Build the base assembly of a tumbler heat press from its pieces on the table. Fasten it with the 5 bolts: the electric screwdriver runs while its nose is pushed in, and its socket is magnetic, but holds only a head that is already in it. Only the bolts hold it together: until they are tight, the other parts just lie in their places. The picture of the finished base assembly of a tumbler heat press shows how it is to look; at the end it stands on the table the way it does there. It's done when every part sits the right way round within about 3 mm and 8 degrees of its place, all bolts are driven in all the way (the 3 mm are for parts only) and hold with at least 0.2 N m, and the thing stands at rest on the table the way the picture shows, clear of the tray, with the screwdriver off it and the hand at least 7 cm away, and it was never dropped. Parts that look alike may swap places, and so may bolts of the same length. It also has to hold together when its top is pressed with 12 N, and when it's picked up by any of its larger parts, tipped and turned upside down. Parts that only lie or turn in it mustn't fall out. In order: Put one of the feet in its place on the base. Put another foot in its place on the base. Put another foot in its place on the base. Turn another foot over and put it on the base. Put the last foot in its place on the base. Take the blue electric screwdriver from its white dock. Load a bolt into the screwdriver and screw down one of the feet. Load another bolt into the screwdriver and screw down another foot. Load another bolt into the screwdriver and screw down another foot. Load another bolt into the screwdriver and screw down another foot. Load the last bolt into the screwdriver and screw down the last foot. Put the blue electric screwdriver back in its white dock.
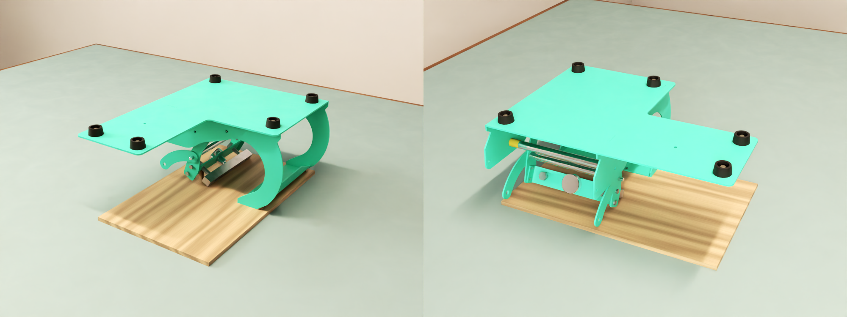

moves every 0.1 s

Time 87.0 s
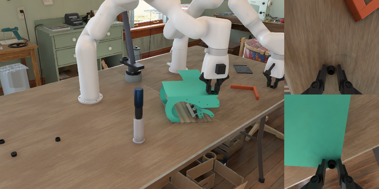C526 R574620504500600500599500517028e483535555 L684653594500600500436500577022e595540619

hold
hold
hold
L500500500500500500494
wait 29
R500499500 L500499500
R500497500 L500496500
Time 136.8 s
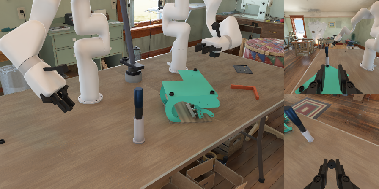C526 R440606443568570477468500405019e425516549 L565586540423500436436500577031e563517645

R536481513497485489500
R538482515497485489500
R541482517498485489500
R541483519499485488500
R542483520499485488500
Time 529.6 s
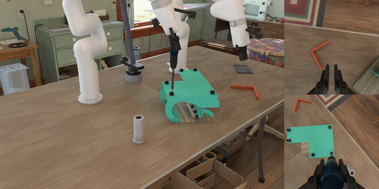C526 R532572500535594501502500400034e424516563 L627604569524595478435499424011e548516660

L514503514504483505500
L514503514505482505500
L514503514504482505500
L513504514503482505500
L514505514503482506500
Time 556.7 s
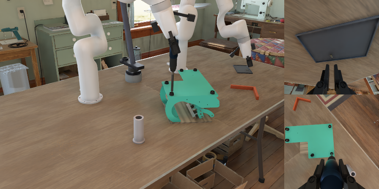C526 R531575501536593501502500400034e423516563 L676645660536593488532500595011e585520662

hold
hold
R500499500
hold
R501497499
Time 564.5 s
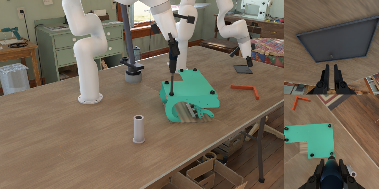C526 R531576501535594501502500400034e423516563 L676645660536593488532500595011e585520662

R500499500
hold
hold
hold
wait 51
R501500500
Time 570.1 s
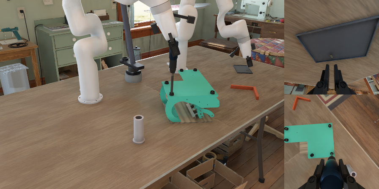C526 R531576501535594501502500400034e423516563 L676645660536593488532500595011e585520662

R501501500
R501501500
R501501500
hold
hold
R499501500
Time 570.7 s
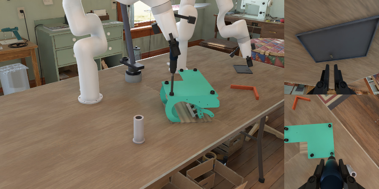C526 R532576501535594501502500400034e424516562 L676645660536593488532500595011e585520662

hold
hold
hold
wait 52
R500503500
R500505500
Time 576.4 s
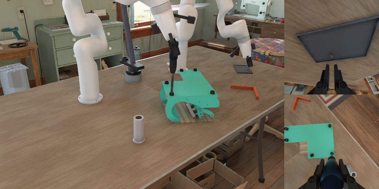C526 R532577501535594501502500400034e423516563 L676645660536593488532500595011e585520662

R500506500
R500506500
R500507500
R500507500
hold
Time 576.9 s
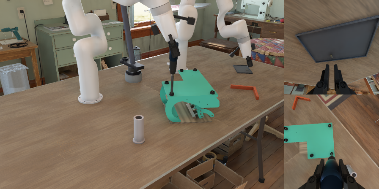C526 R532577500535594501502500400034e424516563 L676645660536593488532500595011e585520662

hold
hold
R500506500
hold
hold
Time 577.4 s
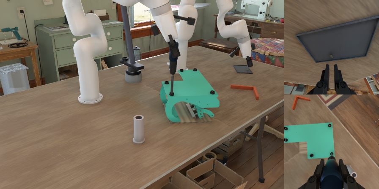C526 R532578500535594501502500400034e424516563 L676645660536593488532500595011e585520662

R500506500
hold
hold
R500506500
hold
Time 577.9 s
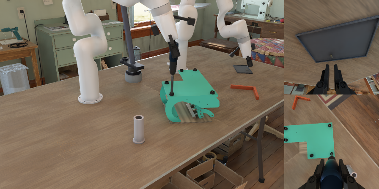C526 R532578500535594501502501400034e424516563 L676645660536593488532500595011e585520662

hold
R500506501
hold
R500506500
R500506500
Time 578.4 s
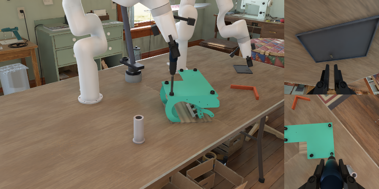C526 R532578501535594501502500400034e424516563 L676645660536593488532500595011e585520662

hold
hold
hold
R500506500
hold
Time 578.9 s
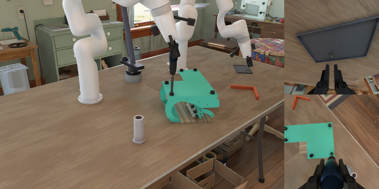C526 R532578500535594501502500400034e424516563 L676645660536593488532500595011e585520662

hold
R500506500
hold
hold
hold
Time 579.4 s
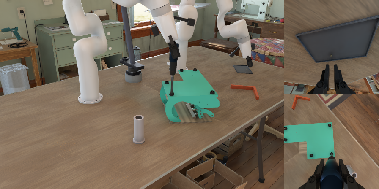C526 R532578500535594501502501400034e424516562 L676645660536593488532500595011e585520662

R500506500
hold
hold
R500506501
hold
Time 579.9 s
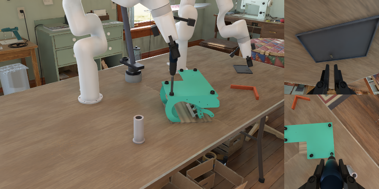C526 R532579500535594501502501400034e424516562 L676645660536593488532500595011e585520662

hold
hold
R500506500
hold
hold
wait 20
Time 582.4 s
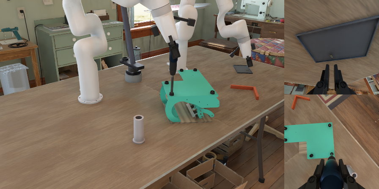C526 R532579500535594501502500400034e424516562 L676645660536593488532500595011e585520662

hold
hold
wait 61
L500501500
R500504500 L500504500
R500501500 L501507500
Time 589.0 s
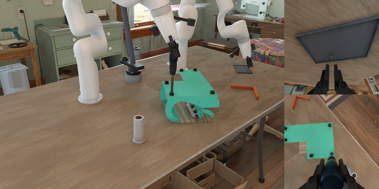C526 R532578500535594501502500400034e424516562 L676646660536593488532500595011e585520662

R500496500 L501510500
R499491501 L501511500
R499482501 L500512500
R500471500 L501508500
R501469499
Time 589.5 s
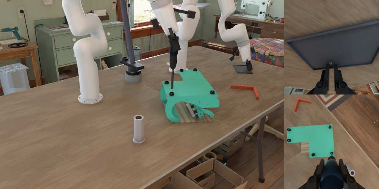C526 R531570501535594501502500400034e423516563 L676651660536593488532500595011e591522664

R501475499 L500502499500500500489
R501482499
R500488499
hold
hold
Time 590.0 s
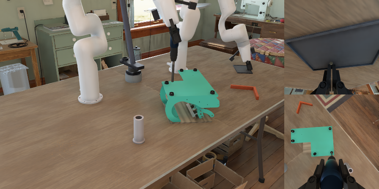C526 R532564500535594501502500400034e424516563 L676651660536593488532500595002e591522664

hold
R500498500
hold
hold
hold
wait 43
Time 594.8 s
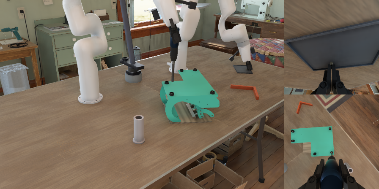C526 R532564500535594501502500400034e424516563 L676651660536593488532500595002e591522664

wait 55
L500500500
R502495503500501500500 L499497500
R506489507 L499494500500501500500
R513482514499502500500 L499489498500504500500
R518480519500503500500 L498486496500508501500
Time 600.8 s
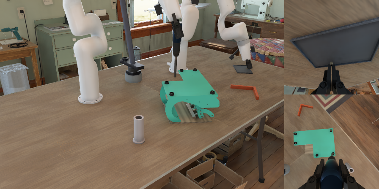C526 R535559504535594500499500400034e424516562 L675648660535593487535500594002e589521663

R526479527500504500500 L496484494500512500500
R532481532500505500500 L493484492500515500500
R536486538500505500500 L490485489500517501500
R535491538500505500500 L490486488500519501500
R536494539500505500500 L488489487501519501500
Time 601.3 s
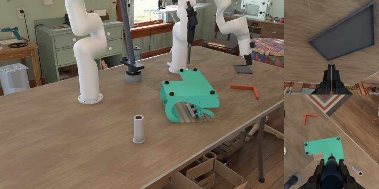C526 R553551523535594497490500400034e431515560 L671640654529593478562500579002e579518662

R537499540500504500500 L487489486501519501500
R532502535499504499500 L486490484501519502500
R525505529500504499500 L486491485500519502500
R517505519 L487491484500519501500
R509505511500501500500 L487491485501519501500
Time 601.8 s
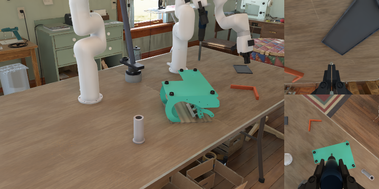C526 R566554538535594495484500401034e440516557 L664635646518594471585500552002e571516660

R504502505 L486491485502519501500
L487490485502519501500
L488491485502519502500
L489491485502519501500
L487492486502519501500
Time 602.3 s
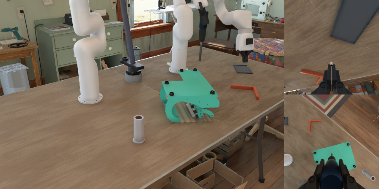C526 R566554539535594494484500401034e441516557 L657631638506595470598500519002e565515659

L488491487502518501500
L488491486502519501500
L487492485502519500500
L487491486503519500500
L488491487503518500500
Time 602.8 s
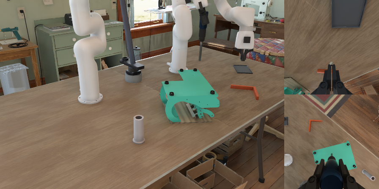C526 R566554539535594494484500401034e441516557 L650626630496597475599500484002e561515658

L487492487503519500500
L487493487503519499500
L487494487503518499500
L486494486503518499500
L486493486503518499500
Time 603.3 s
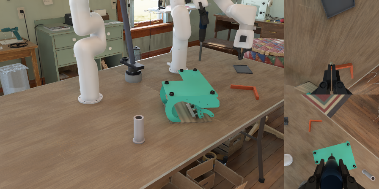C526 R566554539535594494484500401034e441516557 L643622623491598483587500451002e556515658

L486492486503518499500
L487491485503519498500
L488492485503519498500e489501497
L488494486502518498500
L488493487502518497500
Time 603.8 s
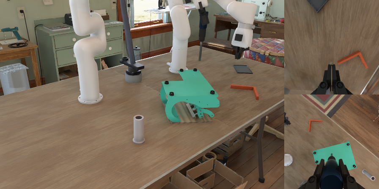C526 R566554539535594494484500401034e441516557 L636618615490599491566500424002e551516657

L487493486502518497500
L488492485502518497500
L487494485502519497500
L487494485502519496500
L487494487502518496500
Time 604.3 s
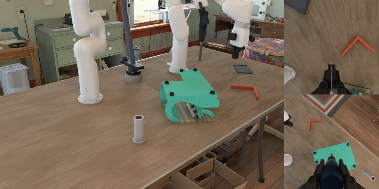C526 R566554539535594494484500401034e441516557 L629614607495600498536500407002e545517658

L487494487502518496500
L487495486501518495500
L488495486501518495500
L489495486500518495500
L488494485500518495500
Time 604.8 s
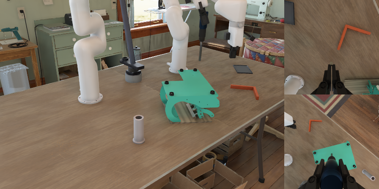C526 R566554539535594494484500401034e441516557 L623612600504600500502500400002e539518660

L488493485500518495500
L488492484499518495500
L488494485499518495500
L488495485498518495500
L488494485498518495500
